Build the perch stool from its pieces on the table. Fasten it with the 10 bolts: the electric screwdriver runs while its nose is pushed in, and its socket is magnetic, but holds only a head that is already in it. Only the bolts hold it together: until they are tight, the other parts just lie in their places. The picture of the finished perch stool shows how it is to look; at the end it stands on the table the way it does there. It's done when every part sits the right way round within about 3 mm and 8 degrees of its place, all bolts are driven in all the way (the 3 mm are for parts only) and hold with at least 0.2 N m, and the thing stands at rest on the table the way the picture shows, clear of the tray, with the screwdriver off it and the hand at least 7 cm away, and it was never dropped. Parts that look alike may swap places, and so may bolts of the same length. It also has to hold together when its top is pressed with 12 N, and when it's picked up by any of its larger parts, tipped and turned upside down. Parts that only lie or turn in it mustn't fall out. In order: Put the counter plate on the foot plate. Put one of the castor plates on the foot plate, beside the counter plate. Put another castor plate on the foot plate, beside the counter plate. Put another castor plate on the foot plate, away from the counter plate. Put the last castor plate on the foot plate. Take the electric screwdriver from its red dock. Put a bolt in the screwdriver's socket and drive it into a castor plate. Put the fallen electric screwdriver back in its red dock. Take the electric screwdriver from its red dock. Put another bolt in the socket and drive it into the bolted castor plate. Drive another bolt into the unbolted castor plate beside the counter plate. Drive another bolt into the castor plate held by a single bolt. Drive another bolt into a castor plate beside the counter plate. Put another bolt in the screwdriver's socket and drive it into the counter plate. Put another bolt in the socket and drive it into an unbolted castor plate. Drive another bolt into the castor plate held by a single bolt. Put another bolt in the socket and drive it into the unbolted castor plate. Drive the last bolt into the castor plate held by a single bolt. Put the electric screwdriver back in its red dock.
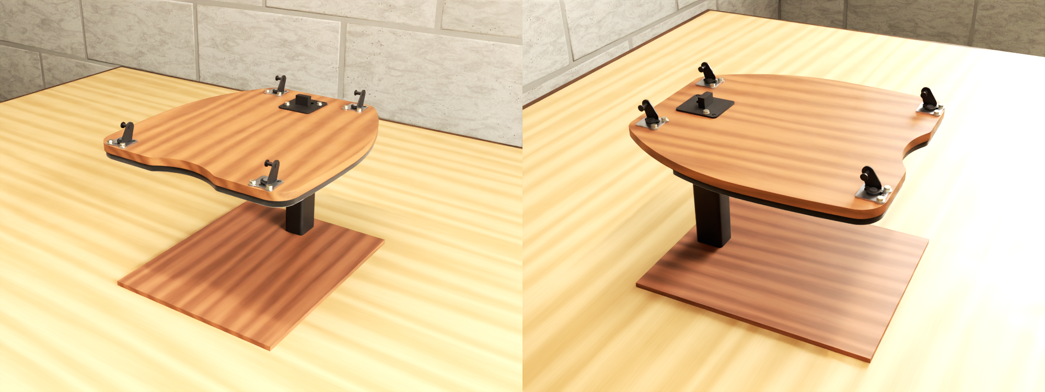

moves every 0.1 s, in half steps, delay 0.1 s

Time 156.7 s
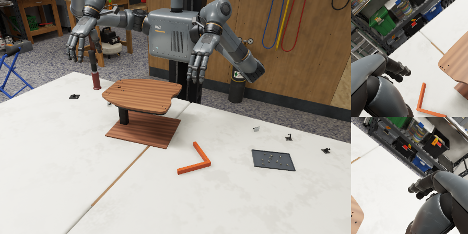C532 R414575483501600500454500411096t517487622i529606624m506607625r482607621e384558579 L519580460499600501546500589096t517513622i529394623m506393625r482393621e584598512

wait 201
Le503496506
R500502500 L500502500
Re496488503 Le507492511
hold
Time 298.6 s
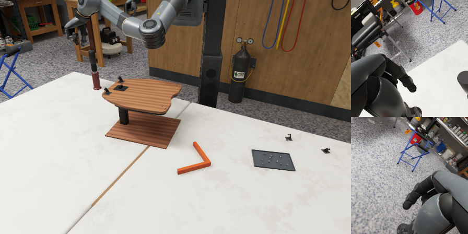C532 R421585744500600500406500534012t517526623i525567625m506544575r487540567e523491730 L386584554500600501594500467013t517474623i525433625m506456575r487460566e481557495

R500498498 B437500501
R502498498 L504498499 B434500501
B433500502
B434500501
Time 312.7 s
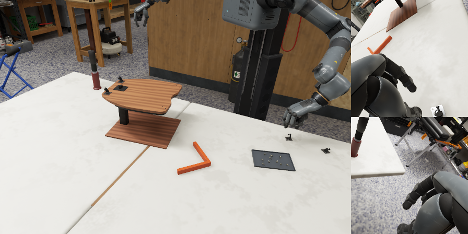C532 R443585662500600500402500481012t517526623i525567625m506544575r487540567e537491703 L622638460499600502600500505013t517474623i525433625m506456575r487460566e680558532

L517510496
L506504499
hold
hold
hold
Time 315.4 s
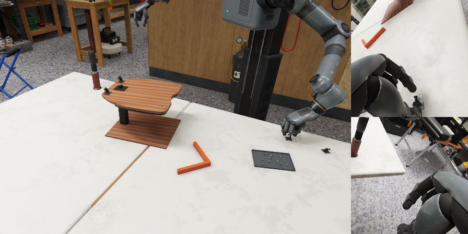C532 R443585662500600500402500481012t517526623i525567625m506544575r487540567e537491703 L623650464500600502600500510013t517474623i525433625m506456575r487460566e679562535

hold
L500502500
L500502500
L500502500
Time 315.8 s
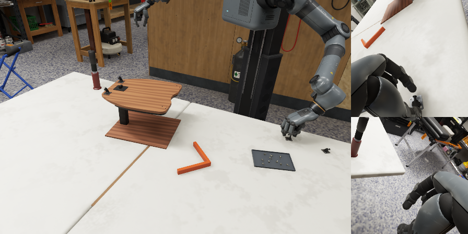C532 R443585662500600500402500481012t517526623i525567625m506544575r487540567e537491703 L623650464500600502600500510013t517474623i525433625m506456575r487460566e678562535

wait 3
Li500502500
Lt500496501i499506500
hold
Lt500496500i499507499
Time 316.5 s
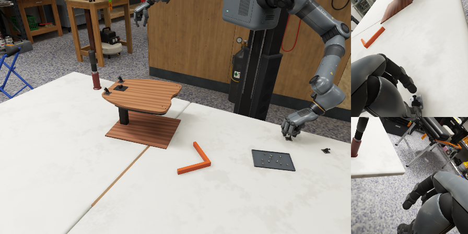C532 R443585662500600500402500481012t517526623i525567625m506544575r487540567e537491703 L623651464500600502600500510009t517472624i525437625m506456575r487460566e678562535

Lt500494500i499507500
Lt500494500
Lt500495500i500505500
Lt500499499i500503499
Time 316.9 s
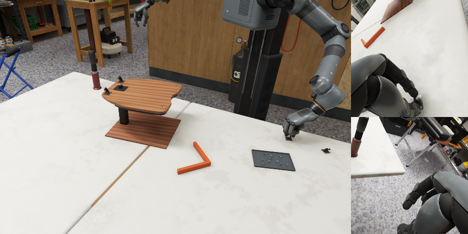C532 R443585662500600500402500481012t517526623i525567625m506544575r487540567e537491703 L623651464500600502600500510001t517467624i524442626m506456575r487460566e678562535

Lt501495498i500506497m500500499r500500499
Lt501493498i499508497m500500497r500500497
Lt501492498
Lm500500497r500500497
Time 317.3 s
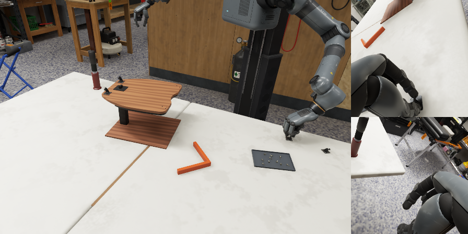C532 R443585662500600500402500481012t517526623i525567625m506544575r487540567e537491703 L623651464500600502600500510000t516467624i524444625m506456572r487460564e678562535

Lm500500497r500500497
Lm500500497
Lm500500497r500500497
Lm500500497
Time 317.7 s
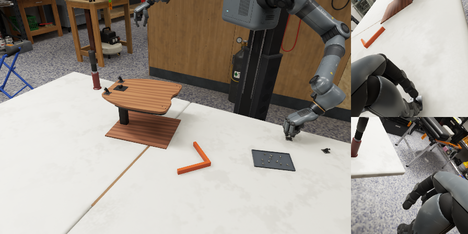C532 R443585662500600500402500481012t517526623i525567625m506544575r487540567e537491703 L623651464500600502600500510000t516467624i524444625m506456569r487460561e678562535

Lm500500497r500499498
Lt502493498
Lm500499498r500499499
L500494500r500499499
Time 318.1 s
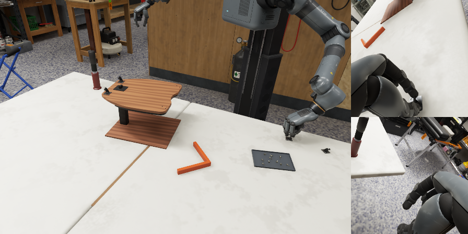C532 R443585662500600500402500481012t517526623i525567625m506544575r487540567e537491703 L623651464500600502600500510000t516466623i524444625m506456566r487459559e678562535

L496478501500498500500
L488462501500494500500
L468452498500486500500
L446448493500478500500
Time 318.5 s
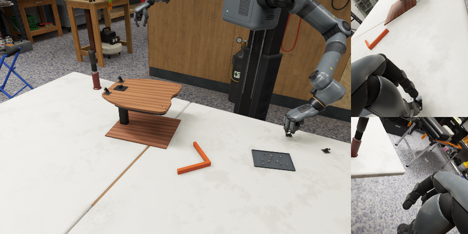C532 R443584662500600500402500481012t517526623i525567625m506544575r487540567e537491703 L619643464500600502599500515000t516466623i524444625m506455565r487458558e680560537

L425448489500474500500
L413450487500474500500
L409452487500474500500
L409454487500474500500
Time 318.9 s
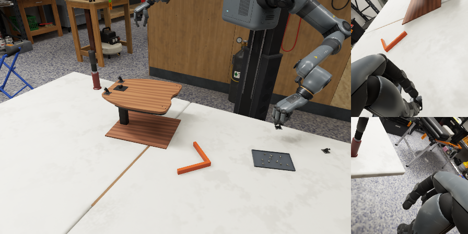C532 R443585662500600500402500481012t517526623i525567625m506544575r487540567e537491703 L601632461500600502594499534000t516466623i524444625m506455565r487458558e679562534

L411454489500474502500
L412452491498474502500
L411450489498474500500
L409450487500474500500
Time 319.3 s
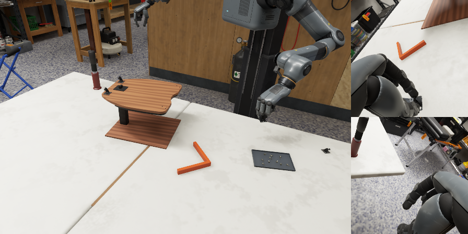C532 R443584662500600500402500481012t517526623i525567625m506544575r487540567e537491703 L581621459499600501585500552000t516466623i524444625m506455565r487458558e670572529

L413450487500474500500
R500500500 L413452489500474500500t503494498
L411454487500474500500
L411456485500474500500
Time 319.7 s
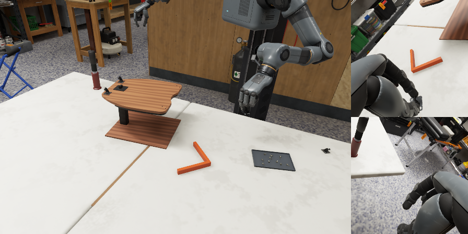C532 R443584662500600500402500481012t517526623i525567625m506544575r487540567e537491703 L562611456499600502573499568001t517467623i524444625m506455565r487458558e655581519

L411456487500474500500
L411456489500474500500t501493499
L412454491498474500500
L414456491498476500500
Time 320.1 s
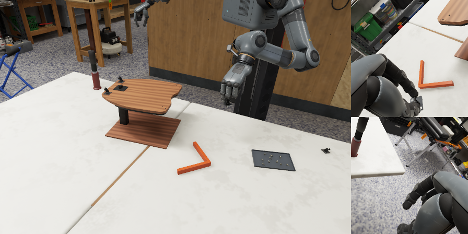C532 R443585662500600500402500481012t517526623i525567625m506544575r487540567e537491703 L542601453499600501558499582001t517467624i524444625m506455565r487458558e634584508

L421460490500476500500t502493498
L427470491500474500500
L427486491498474502500
L422496492498474502500
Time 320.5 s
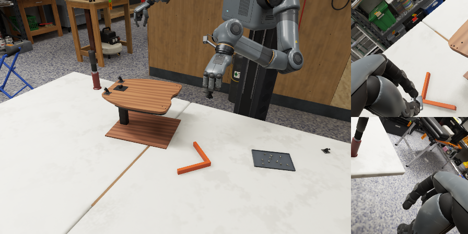C532 R443585662500600500402500481012t517526623i525567625m506544575r487540567e537491703 L525595451499600501541500591001t517466623i524444625m506455565r487458558e613584502

L412498491500476500500
L404498490500476500500
L406500490500474500500
L416500494500474500500
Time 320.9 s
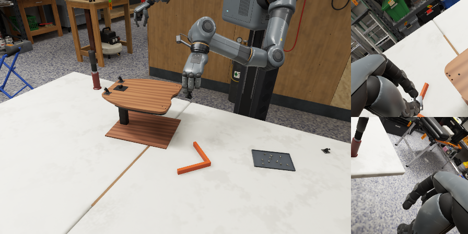C532 R443585662500600500402500481012t517526623i525567625m506544575r487540567e537491703 L505594448499600501522499598001t517466623i524444625m506455565r487458558e591578501

L428500495498476502500
L442500495498476502500
L456500495500482502500
L468498496500488502500
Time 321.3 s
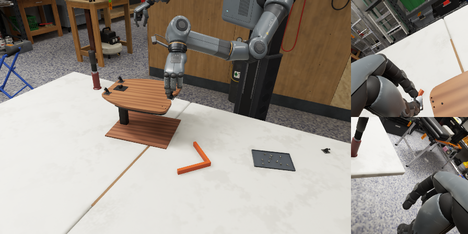C532 R443585663500600500402500481012t517526623i525567625m506544575r487540567e537491703 L491594447499600501505499600001t517466623i524444625m506455565r487458558e575571503

L484500498
hold
hold
hold
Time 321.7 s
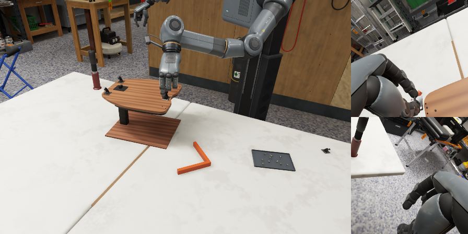C532 R443585662500600500402500481012t517526623i525567625m506544575r487540567e537491703 L489594447498600501502500600001t517466623i524444625m506455565r487458558e573570503

hold
hold
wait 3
L500502500
L491508507
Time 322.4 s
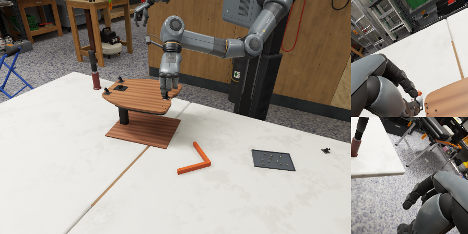C532 R443585662500600500402500481012t517526623i525567625m506544575r487540567e537491703 L489594447498600500502500600001t517466623i524444625m506455565r487458558e573570503

L482516512498500498500
L478524511
L481526510498500500500
L492522503
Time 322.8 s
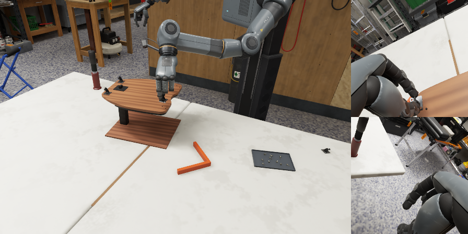C532 R443585662500600500402500481012t517526623i525567625m506544575r487540567e537491703 L485599449499600499502501600001t517466623i524444625m506455565r487458558e570569505

L502516496
L507512495
L507508495
L502504496
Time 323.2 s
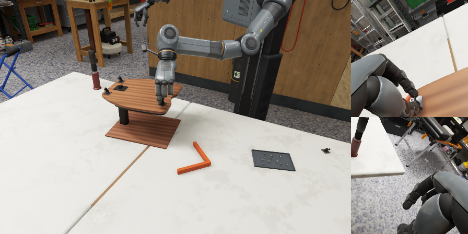C532 R443584662500600500402500481012t517526623i525567625m506544575r487540567e537491703 L486602448499600499502501600001t517466623i524444625m506455565r487458558e571570505

L500502498
L500502498
L502502498
hold
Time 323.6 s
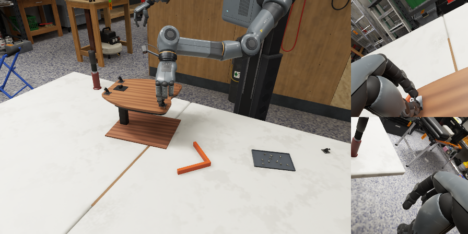C532 R443585662500600500402500481012t517526623i525567625m506544575r487540567e537491703 L486603448499600499502501600001t517466623i524444625m506455565r487458558e571570505

hold
hold
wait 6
L500500500498496500500
L502502500498490500500
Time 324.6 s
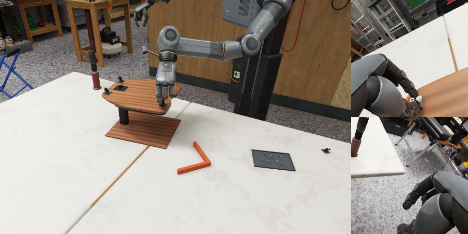C532 R443585662500600500402500481012t517526623i525567625m506544575r487540567e537491703 L486603448499600499502501600001t517466623i524444625m506455565r487458558e571570505

L502502500500490500500
L500502498
L502502496
L502502496
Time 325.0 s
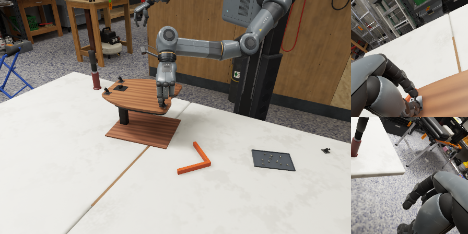C532 R443585662500600500402500481012t517526623i525567625m506544575r487540567e537491703 L486603448499600499496501600001t517466623i524444625m506455565r487458558e570569506

L502502498
L502504498
hold
L500502498
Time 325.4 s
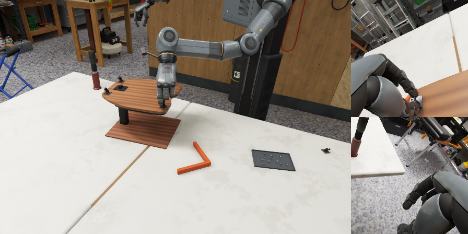C532 R443585662500600500402500481012t517526623i525567625m506544575r487540567e537491703 L487604447499600499496501600001t517466623i524444625m506455565r487458558e570570506

L500504498
L500504500
L500504500
L500504500
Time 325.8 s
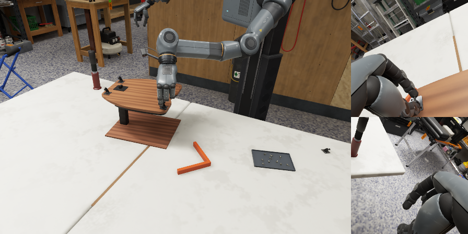C532 R443585662500600500402500481012t517526623i525567625m506544575r487540567e537491703 L487605447499600499496501600001t517466623i524444625m506455565r487458558e570570506

L500500500
hold
hold
hold
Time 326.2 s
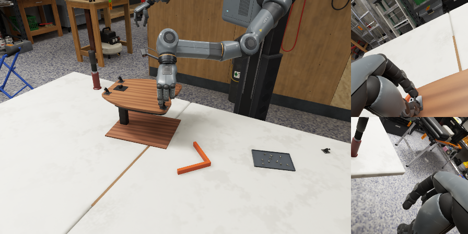C532 R443585662500600500402500481012t517526623i525567625m506544575r487540567e537491703 L487605447499600499496501600001t517467623i524444625m506455565r487458558e570570506

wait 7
L500500498500508500500
L502502498500518500500
L502502498t501494498
L500502500500498500500
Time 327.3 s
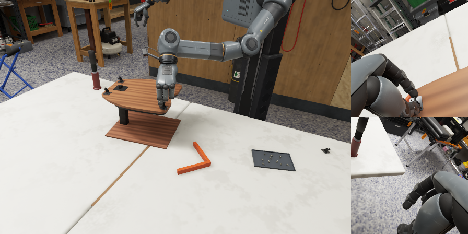C532 R443585663500600500402500481012t517526623i525567625m506544575r487540567e537491703 L487605447499600499504502600001t517467623i524444625m506455565r487458558e572571505

L500502500500490500500
L502502502500488500500
hold
L502500498500502500500
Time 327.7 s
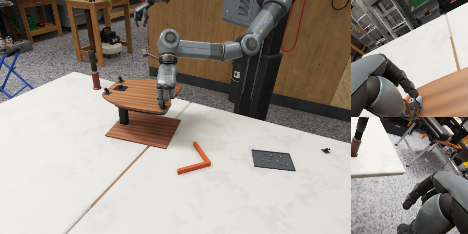C532 R443585662500600500402500481012t517526623i525567625m506544575r487540567e537491703 L487605447499600498498502600001t517467623i524444625m506455565r487458558e571570506

L502500498500512500500
L504502499500516500500
L502502498500508500500
L500502498502496500500
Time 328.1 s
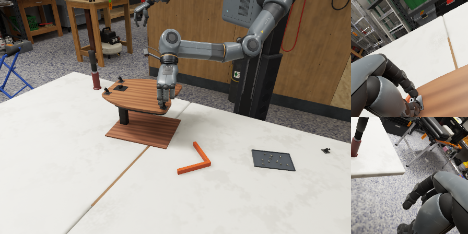C532 R443585663500600500402500481012t517526623i525567625m506544575r487540567e537491703 L487605447499600498506502600001t517467623i524444625m506455565r487458558e573571505

L500502500502492500500
hold
hold
Lt501493499
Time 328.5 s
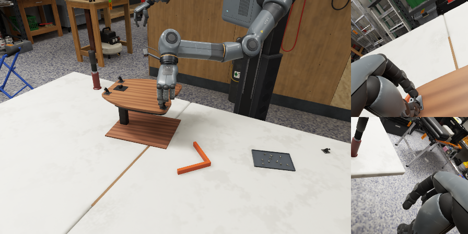C532 R443585663500600500402500481012t517526623i525567625m506544575r487540567e537491703 L487605447499600499502501600001t517467623i524444625m506455565r487458558e572571505

Le487508525
hold
Lt501493498
Lt501497499i500503499
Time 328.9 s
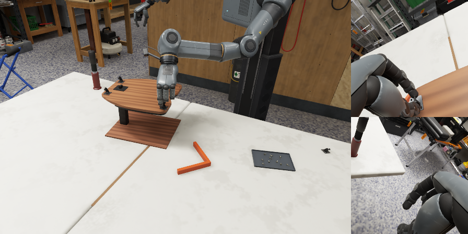C532 R443585663500600500402500481012t517526623i525567625m506544575r487540567e537491703 L487605447499600499502501600001t517467624i524444625m506455565r487458558e570572509

Lt500501500i500501500
Lt500502500i500499500
Lt500503500i500497500
L500498500t500503500i500497500
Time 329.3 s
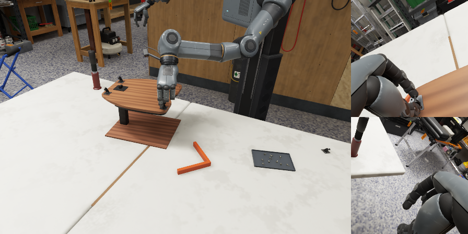C532 R443585662500600500402500481012t517526623i525567625m506544575r487540567e537491703 L487605447499600499502501600003t517469624i524444625m506455565r487458558e570572509

Lt500504500i500495500m500500501r500500501
Lt500507500i501490500m500501505r500501504
Lt500504500m500501507r500501505
Lm500501507r500501505
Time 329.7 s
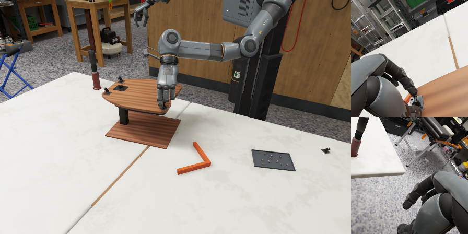C532 R443585662500600500402500481012t517526623i525567625m506544575r487540567e537491703 L487605447499600499502501600013t517474624i525435625m506456569r487459561e570572509

Lm500500505r500501505
L500492500m500500503
L502482500
L506472501m500500501
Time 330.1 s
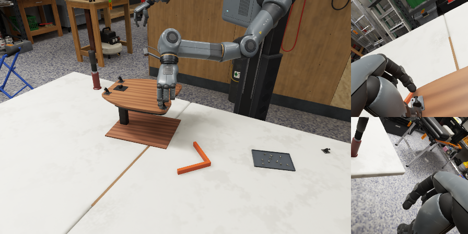C532 R443585662500600500402500481012t517526623i525567625m506544575r487540567e537491703 L487603447499600499502501600014t517475624i525433625m506456574r487460566e570572508

L510468501
L514472500
L518478500
L514486500
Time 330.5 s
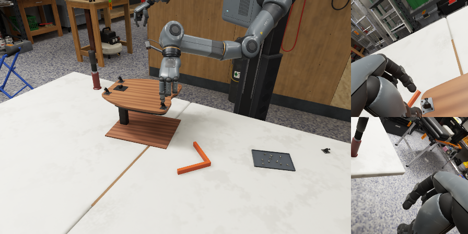C532 R443585662500600500402500481012t517526623i525567625m506544575r487540567e537491703 L490597447499600499502501600014t517475624i525433625m506456575r487460566e572572507

hold
L502500500
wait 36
L500494502500502500500
L503486504500506500500
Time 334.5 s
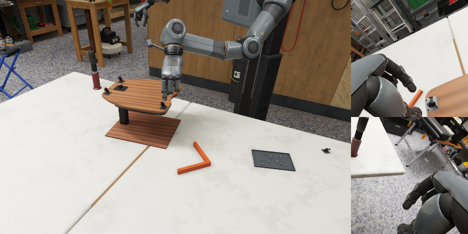C532 R443585662500600500402500481012t517526623i525567625m506544575r487540567e537491703 L491597447499600499502501600014t517475624i525433625m506456575r487460566e573573507

L507480511500514500500
L510480517500526500500
L513482522500534500500
L519486529500536498500
